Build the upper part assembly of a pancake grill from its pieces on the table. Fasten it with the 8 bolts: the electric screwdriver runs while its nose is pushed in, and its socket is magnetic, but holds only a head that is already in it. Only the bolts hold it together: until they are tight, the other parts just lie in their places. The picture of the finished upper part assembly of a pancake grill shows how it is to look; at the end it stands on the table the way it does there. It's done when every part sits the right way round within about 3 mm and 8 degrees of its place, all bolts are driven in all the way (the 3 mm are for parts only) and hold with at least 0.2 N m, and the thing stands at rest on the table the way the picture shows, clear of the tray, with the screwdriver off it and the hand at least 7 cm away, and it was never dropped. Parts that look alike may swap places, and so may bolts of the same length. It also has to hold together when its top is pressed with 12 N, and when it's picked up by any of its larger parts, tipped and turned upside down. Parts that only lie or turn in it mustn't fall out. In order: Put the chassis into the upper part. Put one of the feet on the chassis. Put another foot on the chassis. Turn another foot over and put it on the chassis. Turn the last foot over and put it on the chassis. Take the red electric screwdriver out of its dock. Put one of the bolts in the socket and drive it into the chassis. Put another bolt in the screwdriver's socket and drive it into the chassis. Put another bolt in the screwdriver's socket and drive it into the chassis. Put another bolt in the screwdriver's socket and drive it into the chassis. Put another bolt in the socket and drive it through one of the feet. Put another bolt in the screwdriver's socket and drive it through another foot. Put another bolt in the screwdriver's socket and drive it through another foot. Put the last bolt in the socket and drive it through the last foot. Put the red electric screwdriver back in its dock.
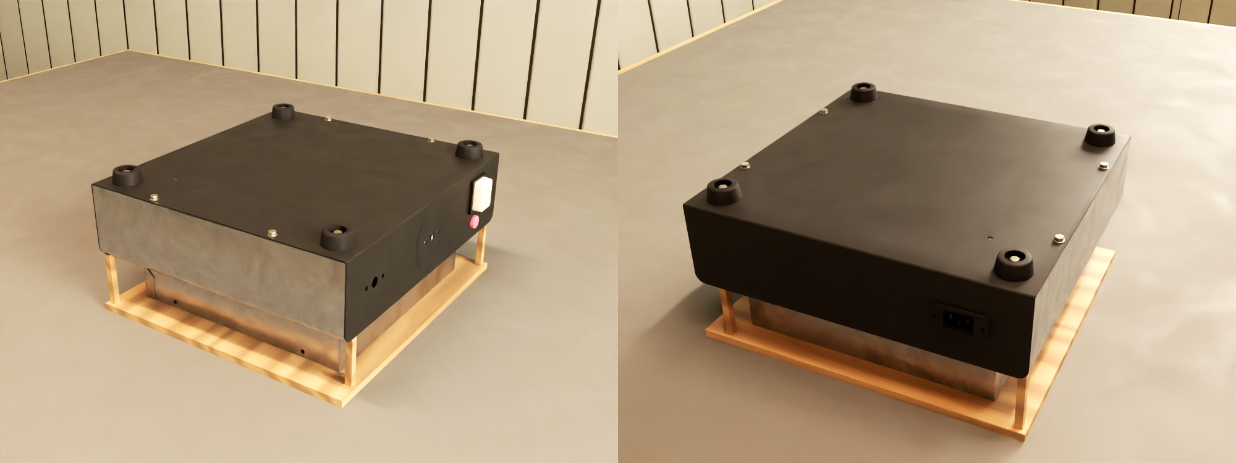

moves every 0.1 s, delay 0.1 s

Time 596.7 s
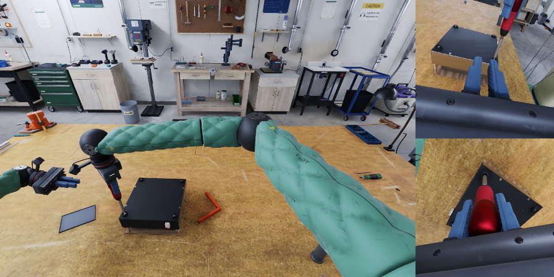C533 R415638369500600500429500570034e542570363 L368645382599517500500500400012e319593261

R501500498
R501498499
R501496499
hold
hold
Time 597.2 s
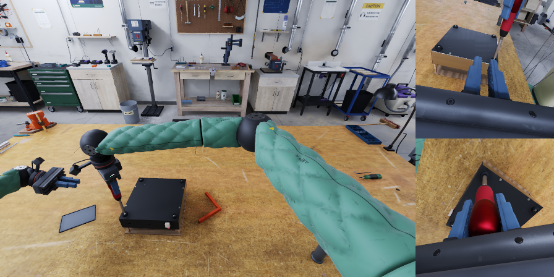C533 R415639368500600500429500570034e542570363 L368645382599517500500500400012e319593261

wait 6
R501498499
R502498498
R502498498
R501498498
hold
hold
R500498499
R501498500
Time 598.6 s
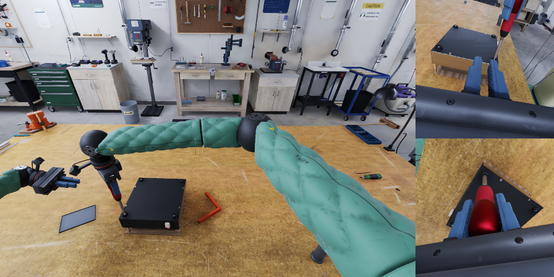C533 R415639368500600500429500570034e542570363 L368645382599517500500500400012e319593261

hold
R502498499
R502498499
R502498498
hold
